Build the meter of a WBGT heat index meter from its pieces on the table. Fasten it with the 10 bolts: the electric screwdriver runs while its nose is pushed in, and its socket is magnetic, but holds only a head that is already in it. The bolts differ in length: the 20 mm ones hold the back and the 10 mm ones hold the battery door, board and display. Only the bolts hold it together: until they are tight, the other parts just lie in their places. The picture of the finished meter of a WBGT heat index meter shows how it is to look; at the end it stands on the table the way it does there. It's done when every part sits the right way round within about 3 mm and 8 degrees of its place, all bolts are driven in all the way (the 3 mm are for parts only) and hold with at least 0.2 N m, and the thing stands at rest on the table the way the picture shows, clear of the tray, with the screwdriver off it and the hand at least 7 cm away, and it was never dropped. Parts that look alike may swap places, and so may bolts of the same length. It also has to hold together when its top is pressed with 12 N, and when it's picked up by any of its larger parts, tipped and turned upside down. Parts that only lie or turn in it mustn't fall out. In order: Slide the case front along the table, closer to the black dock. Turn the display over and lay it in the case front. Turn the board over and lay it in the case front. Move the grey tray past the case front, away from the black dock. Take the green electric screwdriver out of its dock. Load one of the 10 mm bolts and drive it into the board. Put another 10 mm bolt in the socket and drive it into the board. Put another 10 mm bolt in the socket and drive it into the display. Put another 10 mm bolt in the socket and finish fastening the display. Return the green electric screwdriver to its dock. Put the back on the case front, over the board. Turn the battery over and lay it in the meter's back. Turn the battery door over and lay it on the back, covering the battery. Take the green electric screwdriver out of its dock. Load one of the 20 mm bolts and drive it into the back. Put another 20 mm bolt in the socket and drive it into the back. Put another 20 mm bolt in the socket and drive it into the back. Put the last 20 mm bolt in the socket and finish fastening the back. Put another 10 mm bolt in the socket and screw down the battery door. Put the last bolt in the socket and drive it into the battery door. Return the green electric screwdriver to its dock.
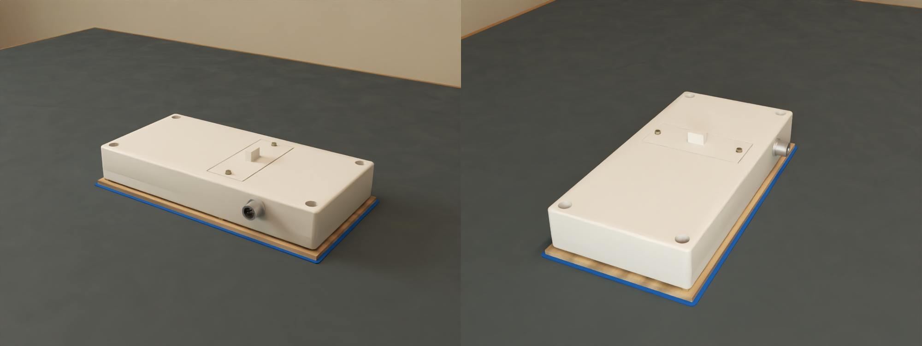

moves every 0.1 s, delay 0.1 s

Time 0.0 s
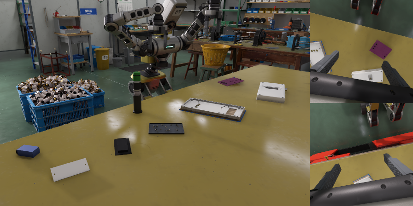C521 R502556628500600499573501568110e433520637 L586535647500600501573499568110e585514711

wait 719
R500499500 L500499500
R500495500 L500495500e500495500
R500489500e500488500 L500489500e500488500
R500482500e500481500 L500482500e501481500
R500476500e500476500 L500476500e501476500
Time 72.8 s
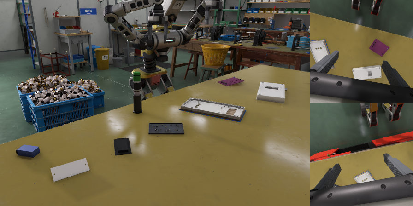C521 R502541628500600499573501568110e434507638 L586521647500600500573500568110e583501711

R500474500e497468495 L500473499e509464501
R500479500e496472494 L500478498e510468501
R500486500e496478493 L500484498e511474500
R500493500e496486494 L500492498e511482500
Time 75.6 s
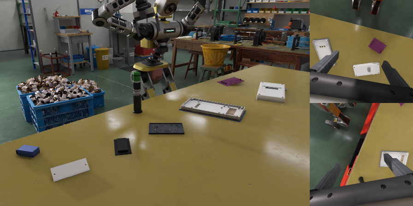C521 R490534617528596504594474477110e416512640 L586507647500600501573499568110e585486711

R505512495510523494500e497526492
R509512496511522495500e501525490
R512512498512521496500e504524489
R514511499513520496500e506523487 Le500499500
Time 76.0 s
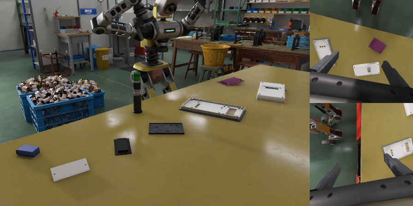C521 R493539615538592508577473442110e415523637 L586507647500600501573499568110e585486711

R518510500512519497500e509520485
R522508502511517499500
R523508503511516500500
R523505503510516501500e516508483
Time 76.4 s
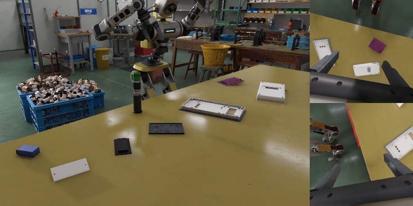C521 R501543615544589513557483420110e419532631 L586507647500600501573499568110e584486711

R524503505509515502500e516503485 Le502498501
R525502507508515503500
R527499507508516504500e521496483
R526498507506515505500e520491485 Le500500500
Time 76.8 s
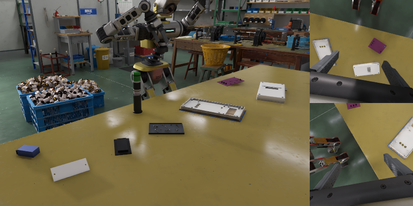C521 R511545617544588514538496408110e426535624 L586507647501600501573499568110e585486711

R521500508504514505500
R518499507503514505500e516490490
R517499506502513504500e514485493 Le499499500
R514498506501513504500e512485495
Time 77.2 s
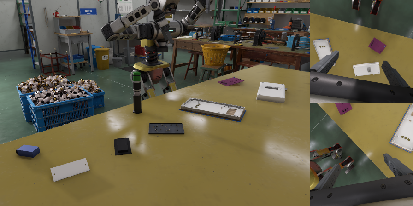C521 R520544620540591511517504402110e435531618 L586507647500600501573499568110e585485711

R512498504500513505500e513485495
R511498503499512504500
R509498503499511503500e509485498
R507498502499510503500
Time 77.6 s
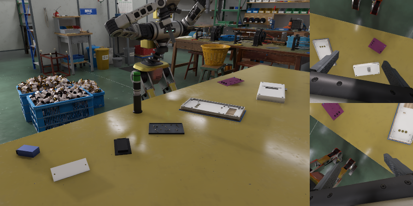C521 R526544622536593503498504400110e441525615 L586507647500600501573499568110e584486711

R505498501498510503500e507486500
R504499500498509503500
R503498500498507502500e504489502
R502499500499505501500
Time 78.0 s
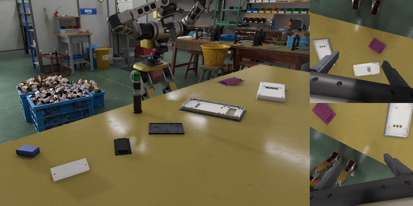C521 R528543623532595496484501401110e444519615 L586507647500600501573499568110e585485711

R501499500499504500500
R501499499499503500500
hold
hold
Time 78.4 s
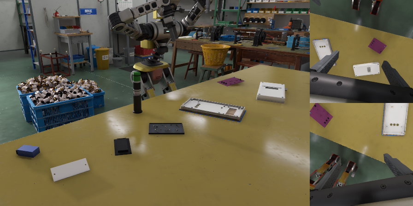C521 R528543622531595493478500402110e445517616 L586507647500600501573499568110e584486711

hold
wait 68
R501503497501502500490
R503510490503507500500e498501500
R505518480506514499479
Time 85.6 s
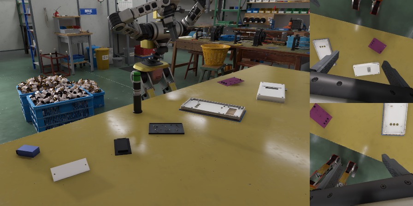C521 R529544621531595493476501403100e445517615 L586507647500600501573499568110e584486711

R507525470508521498500
R508530464509525498495
R507531463510526499500
R507531463509527500495
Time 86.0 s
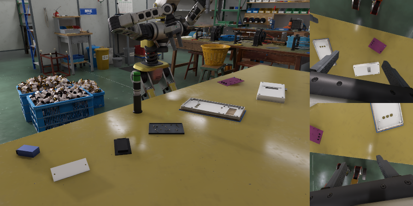C521 R532555608531595496447513416075e445520615 L586507647500600501573499568110e584486711

R508532462508528501500
R508532462508528501495
R507532462508527502500e516503494
R506532462507527503494
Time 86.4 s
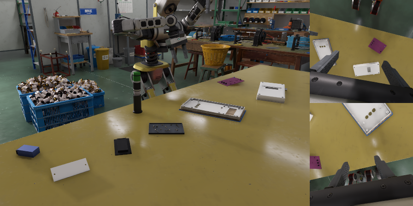C521 R535569591528596497418522447065e450524612 L586507647500600501573499568110e584486711

R507531462507528504500
R507532462506528504495
R507532462506528505500
R507534464505528506493
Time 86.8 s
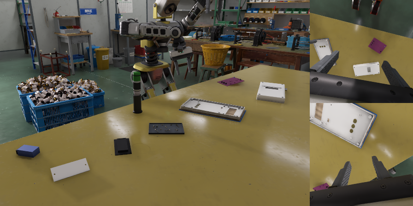C521 R538583575520598497403520488054e460526609 L586507647501600501573499568110e584486711

R506536469505529507500
R504538476504528508479
R502538484503525508500
R501534491502521507493
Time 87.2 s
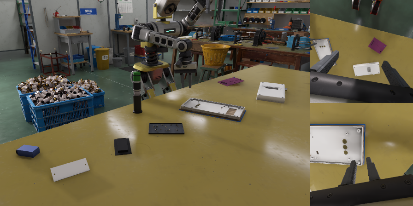C521 R540599562508600499405508530026e477532607 L586507647501600501573499568110e584486711

R501525496501515505500
R500514499500508503500
R500506500500503502500
hold
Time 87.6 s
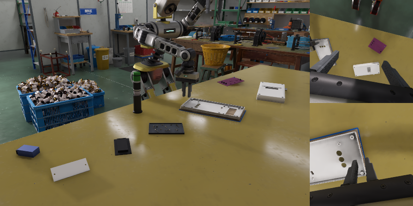C521 R539609561501600500412501548019e487538608 L586507647500600501573499568110e584486711

hold
hold
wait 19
R500502500
R499507500
